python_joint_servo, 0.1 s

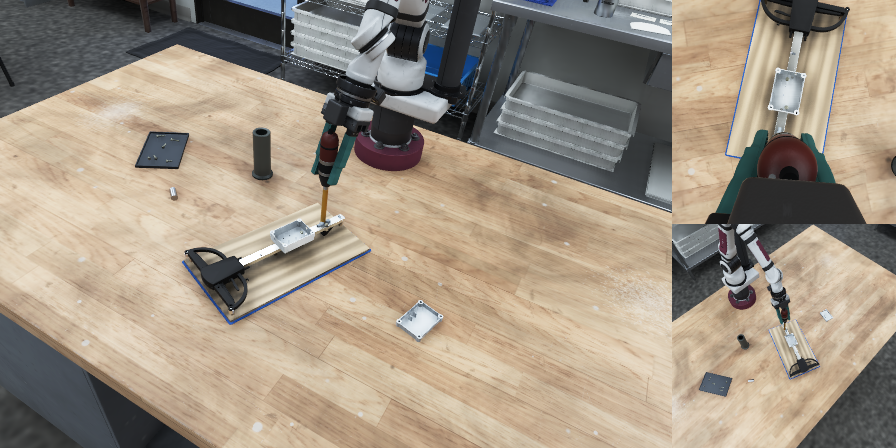R joints -9 10 131 -31 25 40, 363 21 913, 35 -10 -93, -27 -96 0, 32. Camera 1030 378 1448, -68 -33 -66, -50 86 8
arm.servo_j([-0.159, 0.183, 2.283, -0.537, 0.430, 0.696])
arm.gripper.move(0.032)

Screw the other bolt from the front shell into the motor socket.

arm.servo_j([-0.155, 0.192, 2.287, -0.531, 0.418, 0.697])
arm.gripper.move(0.000)
